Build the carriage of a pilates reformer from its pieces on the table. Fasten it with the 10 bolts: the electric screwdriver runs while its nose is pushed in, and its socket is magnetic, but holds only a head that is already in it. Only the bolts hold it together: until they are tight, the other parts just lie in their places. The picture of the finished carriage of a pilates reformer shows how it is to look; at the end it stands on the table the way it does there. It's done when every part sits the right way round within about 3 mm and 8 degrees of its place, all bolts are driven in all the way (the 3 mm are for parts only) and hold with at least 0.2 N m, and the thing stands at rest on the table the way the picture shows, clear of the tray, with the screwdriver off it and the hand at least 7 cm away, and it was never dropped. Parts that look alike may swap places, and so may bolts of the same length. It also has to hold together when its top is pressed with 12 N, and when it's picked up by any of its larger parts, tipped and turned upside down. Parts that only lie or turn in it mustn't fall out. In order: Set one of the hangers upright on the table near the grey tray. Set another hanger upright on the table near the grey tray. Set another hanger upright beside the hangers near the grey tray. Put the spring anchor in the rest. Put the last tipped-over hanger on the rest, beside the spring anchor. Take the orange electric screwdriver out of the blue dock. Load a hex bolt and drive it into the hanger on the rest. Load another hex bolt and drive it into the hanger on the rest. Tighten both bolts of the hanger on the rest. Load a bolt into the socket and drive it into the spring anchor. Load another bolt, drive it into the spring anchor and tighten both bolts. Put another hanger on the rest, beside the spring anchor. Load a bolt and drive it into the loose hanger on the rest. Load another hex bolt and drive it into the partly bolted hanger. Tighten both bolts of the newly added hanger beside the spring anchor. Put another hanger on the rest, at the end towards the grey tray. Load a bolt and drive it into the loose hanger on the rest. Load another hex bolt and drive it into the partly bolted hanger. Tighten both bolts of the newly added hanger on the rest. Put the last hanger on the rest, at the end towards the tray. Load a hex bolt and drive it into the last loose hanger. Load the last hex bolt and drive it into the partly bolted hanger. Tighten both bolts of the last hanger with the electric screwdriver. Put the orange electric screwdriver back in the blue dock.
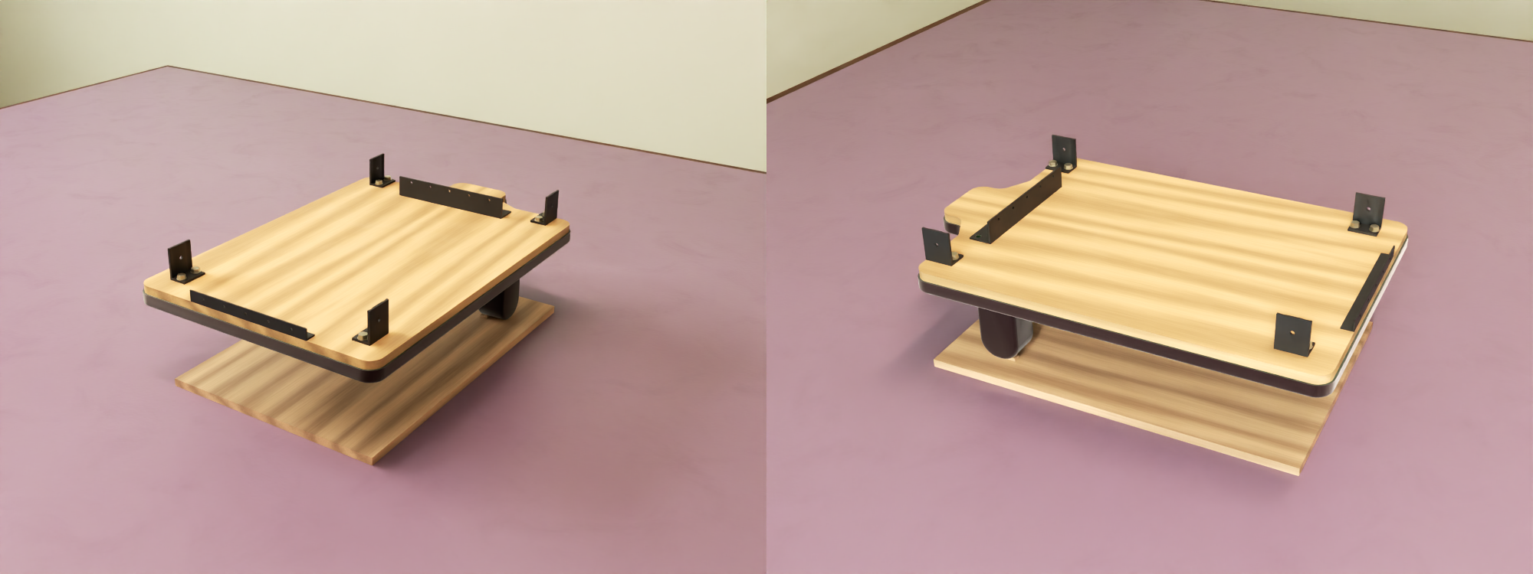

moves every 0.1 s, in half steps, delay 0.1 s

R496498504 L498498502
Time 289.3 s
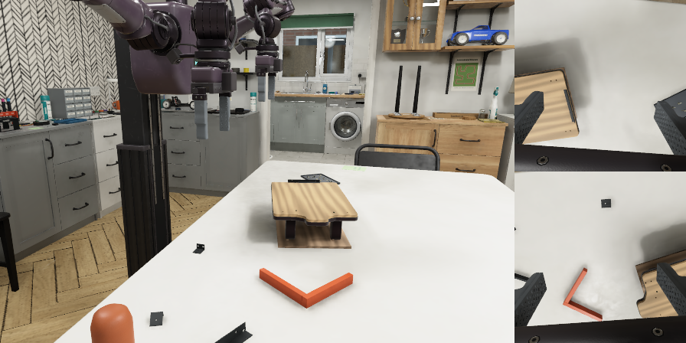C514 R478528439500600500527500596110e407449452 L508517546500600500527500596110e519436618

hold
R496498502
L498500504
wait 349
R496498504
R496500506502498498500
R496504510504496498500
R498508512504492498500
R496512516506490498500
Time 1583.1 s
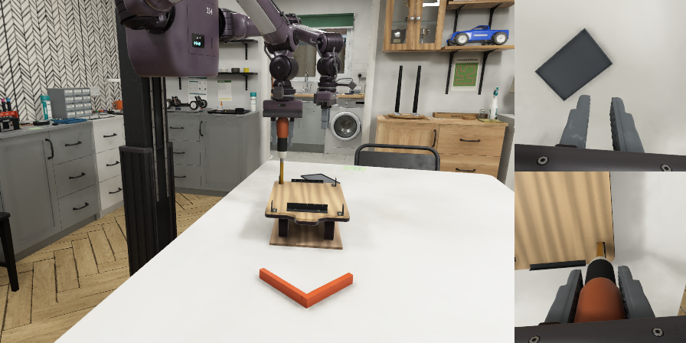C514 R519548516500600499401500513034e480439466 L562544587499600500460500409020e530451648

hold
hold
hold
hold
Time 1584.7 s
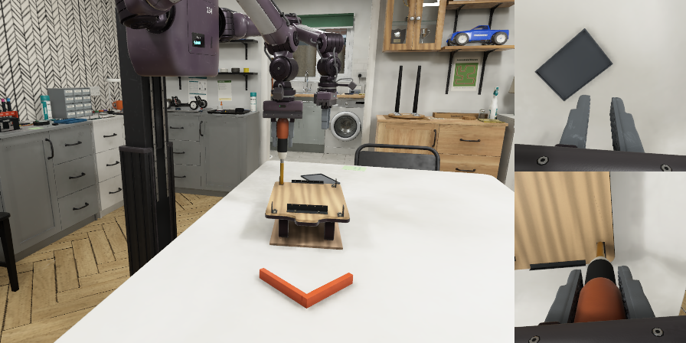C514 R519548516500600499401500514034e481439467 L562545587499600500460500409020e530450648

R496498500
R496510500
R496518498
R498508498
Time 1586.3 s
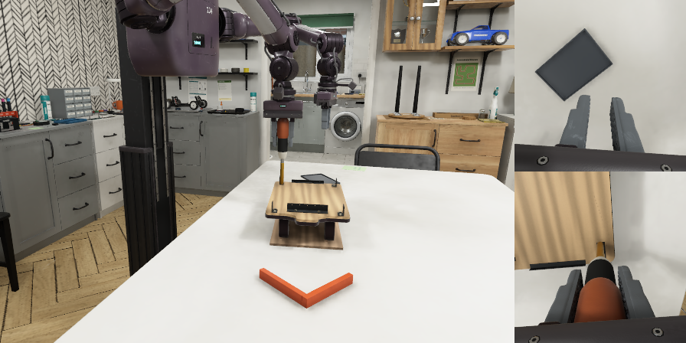C514 R519548516500600498401500514034e481439467 L562545587499600500460500409020e530450648

hold
hold
hold
R496496500
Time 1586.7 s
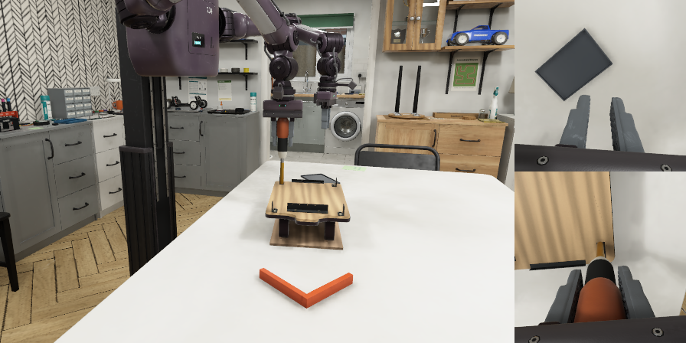C514 R519548516500600498401501513034e481439467 L562544587499600500460500409020e530450648

hold
hold
R496506500
R496516500e506508506
R496516500
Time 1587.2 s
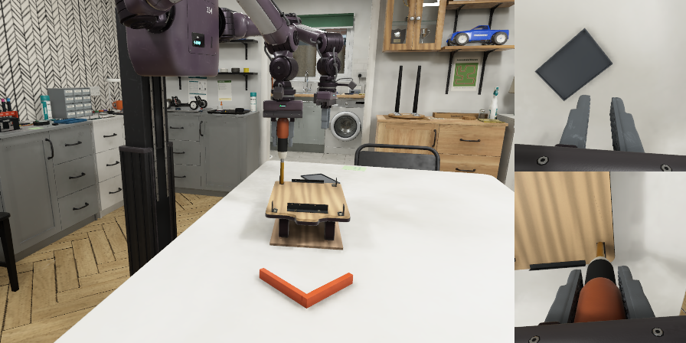C514 R519549516500600498401501513034e481439467 L562544587499600500460500409020e530450648

R496504500
R496498500
R494494500
R494494500
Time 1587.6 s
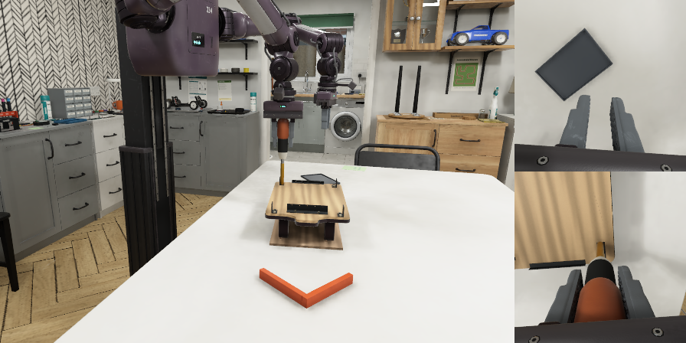C514 R519549516500600498401500513034e481439467 L562545587499600500460500409020e530450648

R494492500
hold
hold
hold
hold
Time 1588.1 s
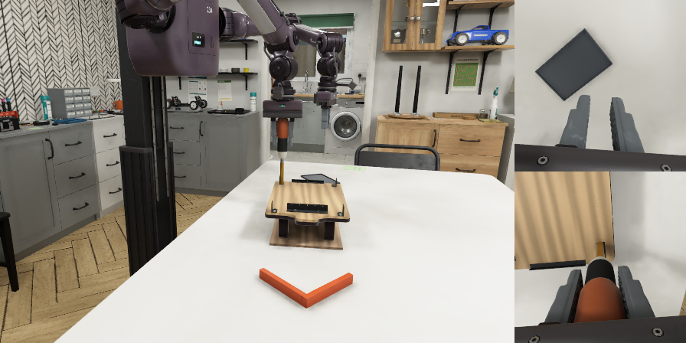C514 R519548516500600498401501513034e481439467 L562544587499600500460500409020e530450648

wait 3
R496502500
R496514500
R494522500
R496510500
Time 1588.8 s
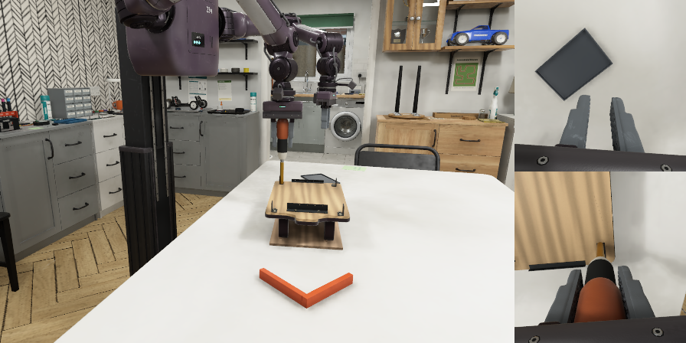C514 R519549516500600498401501513034e481439467 L562544587499600500460500409020e530450648

R496502500
R496494500
R494492500
R494492500
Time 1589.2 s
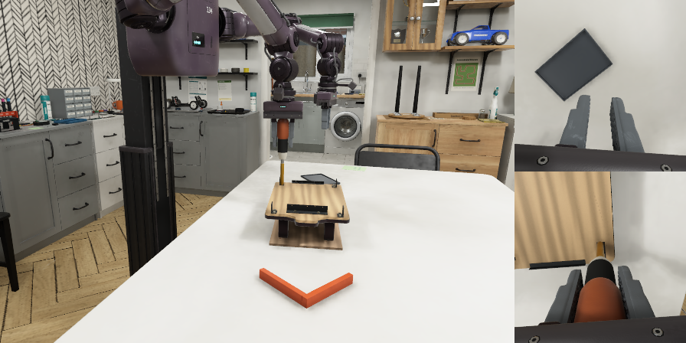C514 R519549516500600498401501513034e481439467 L562545587499600500460500409020e530450648

R494492502
hold
hold
hold
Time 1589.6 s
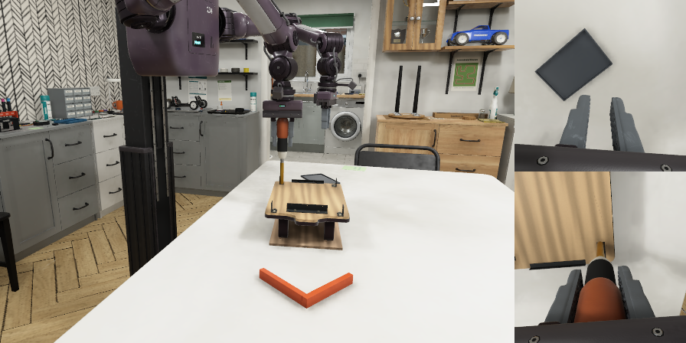C514 R519548516501600498401501513034e481439467 L562544587499600500460500409020e530450648

R496496500
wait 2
R496498500
R496510500
R498522500
R498516500
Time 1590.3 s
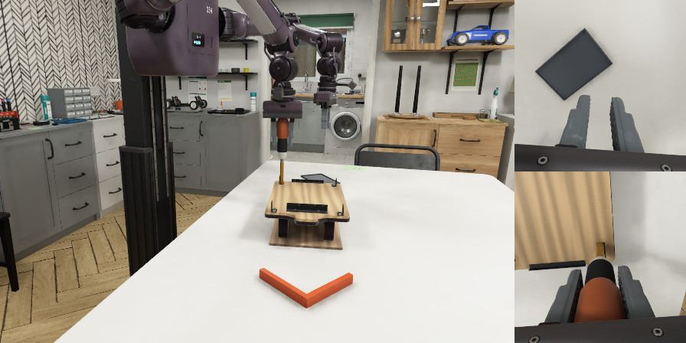C514 R519549516500600498401500513034e481440467 L562544587499600500460500409020e530450648

R496506500
R496496500
R496492500
R494492500
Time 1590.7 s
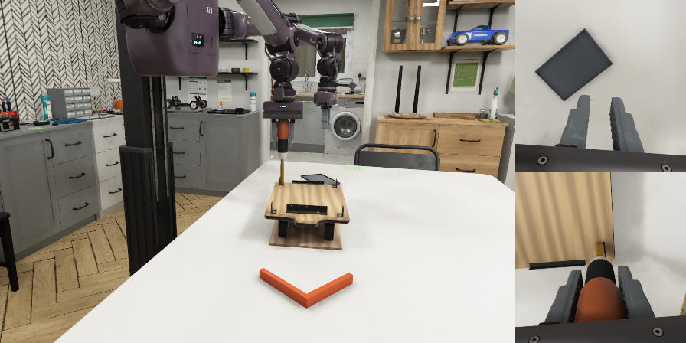C514 R519549516500600498401500513034e481440467 L562545587499600500460500409020e530450648

R494492502
R496492502
hold
hold
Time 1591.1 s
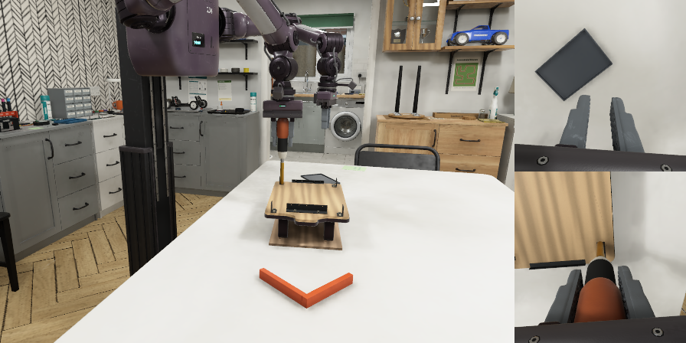C514 R519548516500600498401501513034e481439467 L562544587499600500460500409020e530450648

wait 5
R496496500
hold
hold
R496494500
R496492500502498502500
R496492502502486502500e500490506
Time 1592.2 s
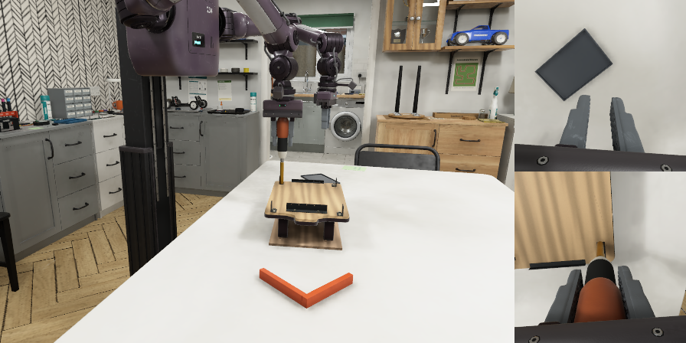C514 R519548516500600498401500513034e481439467 L562544587499600500460500409020e530450648

R496492502502478500500
R496492500502494500500
R498490496500516500500
R498494496500518500500
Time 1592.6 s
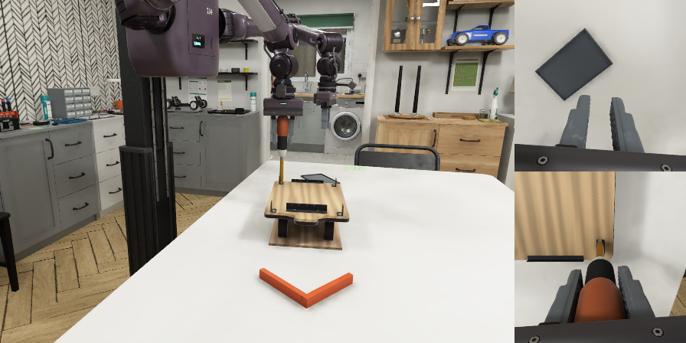C514 R519546516500600499400500510034e480437467 L562544587499600500460500409020e530451649

hold
R496498500
R498498502
R498498508
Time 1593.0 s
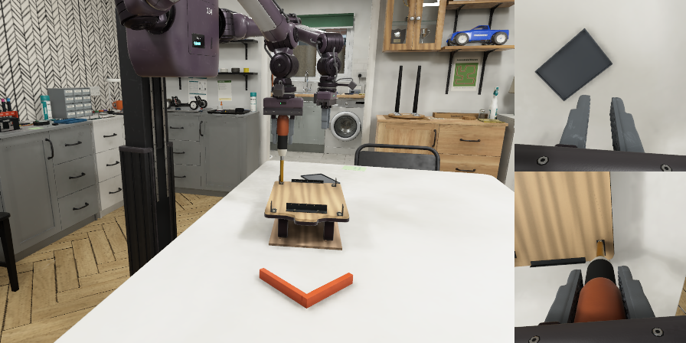C514 R519546517500600499401500513034e480438467 L562544587499600500460500409020e530451648

R500498512
R500496510
R500496508
hold
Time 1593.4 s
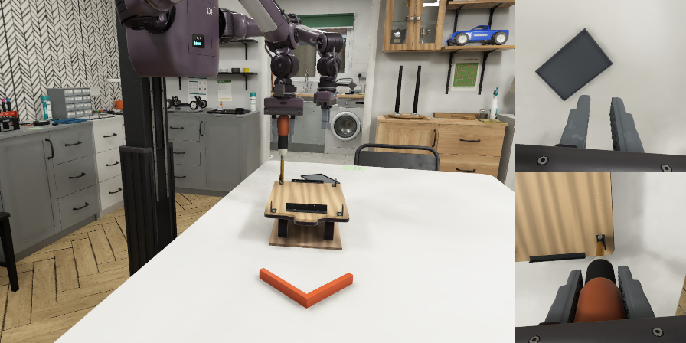C514 R519546519500600499401500513034e481438468 L562544587499600500460500409020e530451648

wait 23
R496498500
R494498500
hold
hold
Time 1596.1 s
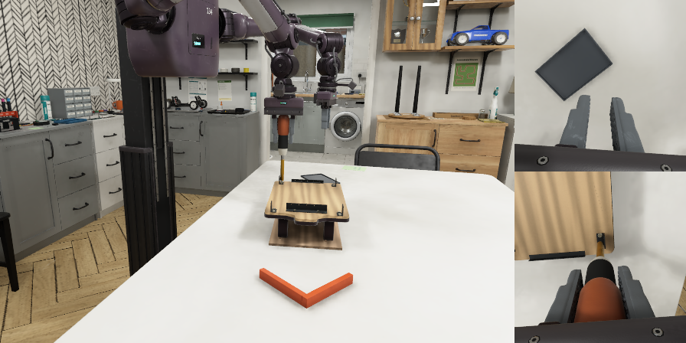C514 R519547519500600499401500513034e481438468 L562544587499600500460500409020e530451648

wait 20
R498502500
R498508500
R496514498
R496514498
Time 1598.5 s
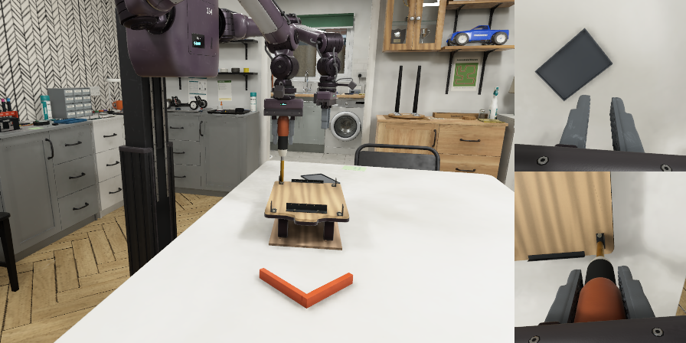C514 R519548519500600499401500513034e482439469 L562544587499600500460500409020e530451648

R496508498
R498502498
R498498498
hold
